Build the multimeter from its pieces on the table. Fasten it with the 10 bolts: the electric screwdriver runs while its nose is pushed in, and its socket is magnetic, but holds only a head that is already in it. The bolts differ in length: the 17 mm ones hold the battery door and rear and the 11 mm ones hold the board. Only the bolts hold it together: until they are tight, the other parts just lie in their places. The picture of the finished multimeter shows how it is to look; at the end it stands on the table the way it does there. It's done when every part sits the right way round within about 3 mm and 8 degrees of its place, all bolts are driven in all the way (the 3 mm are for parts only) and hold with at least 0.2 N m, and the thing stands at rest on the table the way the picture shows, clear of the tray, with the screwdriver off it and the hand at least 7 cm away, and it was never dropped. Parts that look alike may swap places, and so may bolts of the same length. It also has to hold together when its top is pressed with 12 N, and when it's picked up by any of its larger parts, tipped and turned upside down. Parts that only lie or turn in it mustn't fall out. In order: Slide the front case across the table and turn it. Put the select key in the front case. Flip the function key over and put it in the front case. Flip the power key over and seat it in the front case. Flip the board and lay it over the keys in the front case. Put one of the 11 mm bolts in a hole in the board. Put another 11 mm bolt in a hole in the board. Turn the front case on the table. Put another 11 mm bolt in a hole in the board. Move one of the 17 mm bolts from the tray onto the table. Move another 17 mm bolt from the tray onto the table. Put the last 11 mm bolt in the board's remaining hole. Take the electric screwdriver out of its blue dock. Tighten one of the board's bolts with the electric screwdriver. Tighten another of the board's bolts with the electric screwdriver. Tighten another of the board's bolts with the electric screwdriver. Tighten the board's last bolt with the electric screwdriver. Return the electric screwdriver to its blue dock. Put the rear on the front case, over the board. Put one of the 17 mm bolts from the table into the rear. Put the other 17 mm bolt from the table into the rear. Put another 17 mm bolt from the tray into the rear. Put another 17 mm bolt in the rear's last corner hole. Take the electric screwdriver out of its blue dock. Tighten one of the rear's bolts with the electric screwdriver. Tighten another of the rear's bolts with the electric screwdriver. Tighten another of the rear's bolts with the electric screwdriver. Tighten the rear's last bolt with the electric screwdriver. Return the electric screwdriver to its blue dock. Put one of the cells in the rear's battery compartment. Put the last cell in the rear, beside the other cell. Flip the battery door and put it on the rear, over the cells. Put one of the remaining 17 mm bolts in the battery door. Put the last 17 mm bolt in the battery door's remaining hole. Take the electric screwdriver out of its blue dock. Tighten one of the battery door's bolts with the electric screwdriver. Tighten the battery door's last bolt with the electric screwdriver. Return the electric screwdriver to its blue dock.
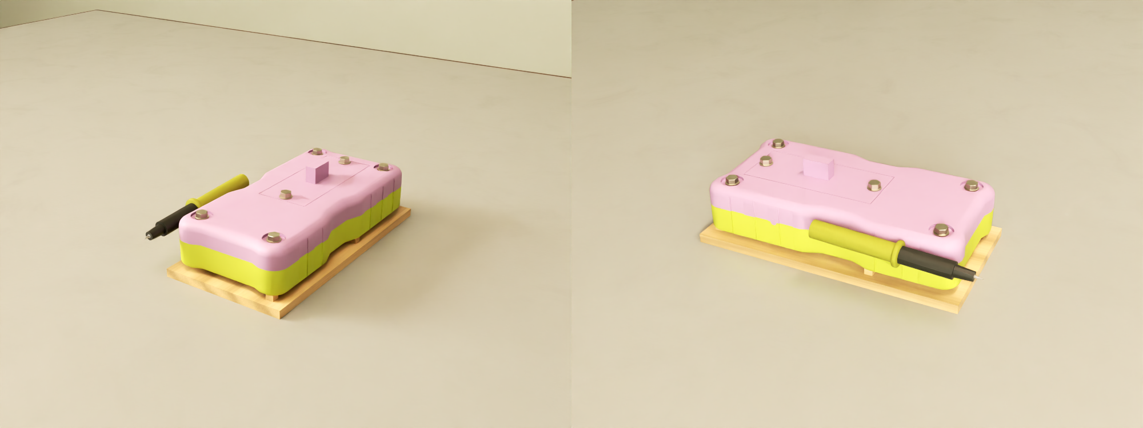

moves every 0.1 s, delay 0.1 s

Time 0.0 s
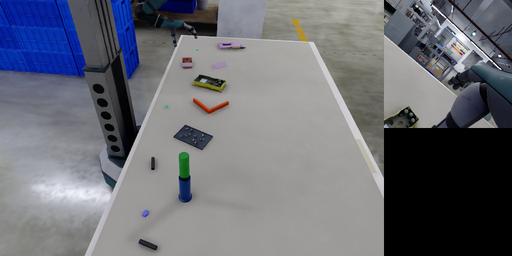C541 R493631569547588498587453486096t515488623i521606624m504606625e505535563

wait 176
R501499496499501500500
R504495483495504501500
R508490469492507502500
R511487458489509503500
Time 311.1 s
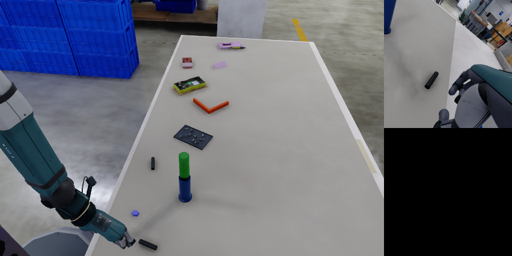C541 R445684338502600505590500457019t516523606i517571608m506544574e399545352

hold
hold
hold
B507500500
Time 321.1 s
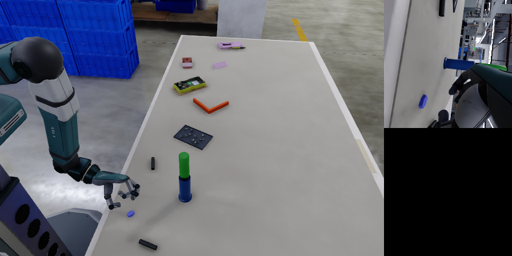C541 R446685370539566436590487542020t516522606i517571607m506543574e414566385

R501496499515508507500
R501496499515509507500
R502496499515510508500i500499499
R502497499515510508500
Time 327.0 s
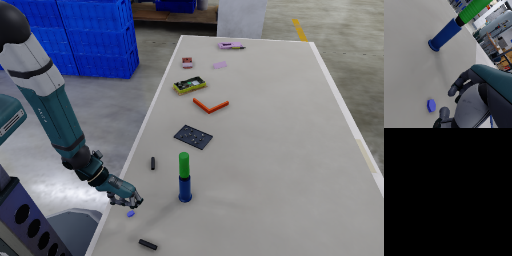C541 R445686368499599489597498477014t517526606i518567607m506543572e405547382

R500506494510516497500
R499505494509515497500
R499504495507512498500
R500502497504506499500
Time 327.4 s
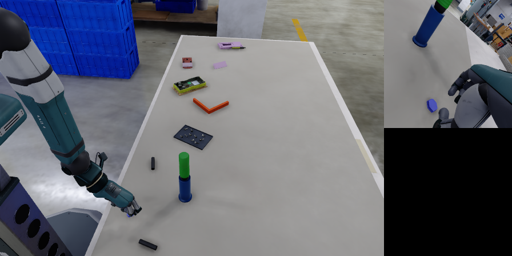C541 R445689366503600504589499455017t517525607i517569608m506544574e405549379

hold
hold
hold
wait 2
R501505502
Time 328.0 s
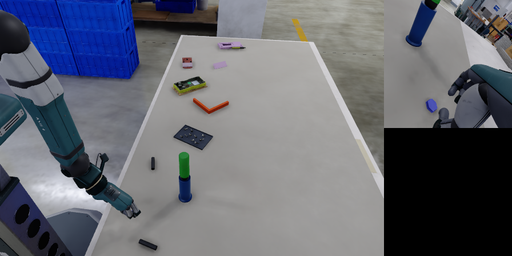C541 R445689366504600507587500451017t517525607i517569608m506544574e405549378

R503515506501500500500
R503522508501500499500
R503522506
R501516503
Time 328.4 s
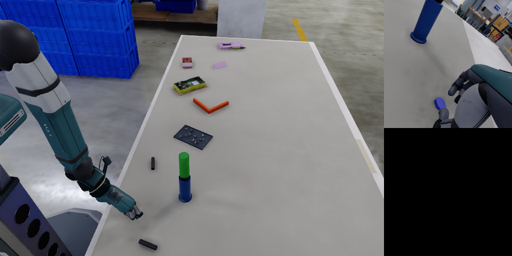C541 R447695368505600508587500451017t517525607i517569608m506544574e408554378

R500508501500500500500
hold
hold
Rt500505500i500495500
Rt501505500
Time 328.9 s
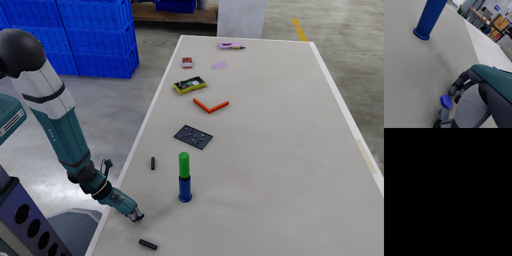C541 R447698368505600508587500451017t517525606i517569608m506544574e409559378

Ri501495500
Ri501495500
Ri500495500
Rt500502500i500495500
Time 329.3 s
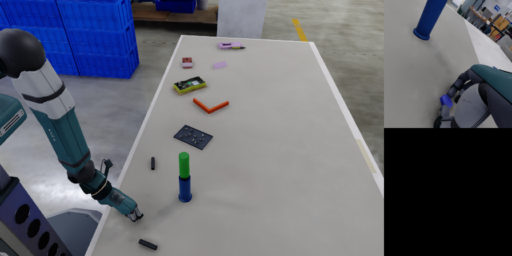C541 R447698368505600508587500451009t518529606i518563608m506544574e409558378

Rt500503500i501495500
Rt500502499i501498499m500500499
Rt500505497i501495497m500500497
Rt500508496i501492495
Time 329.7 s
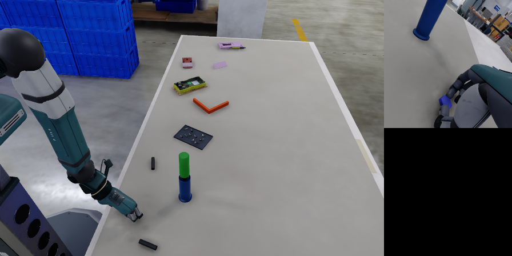C541 R447698368505600508587500451007t518530607i518561608m506544574e409558378

R500501500m500500497
Rm500500497
Rt500506496i501492496m500500497
R500497500499499500500t500505497i501494497m500500497
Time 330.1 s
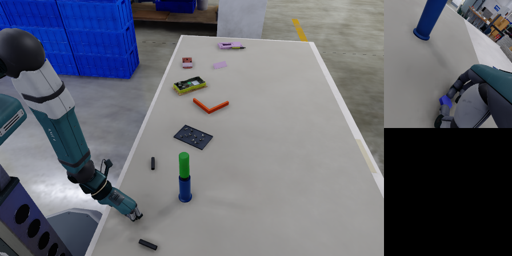C541 R447698368505600508587500451007t518530607i518561608m506544570e409558378

R500491500498497501500t500504497m500500497
R500490500496493502500t500504498i501495498m500500497
R500493501493489503500t500503499m500500497
R500496501491486504500i501495498
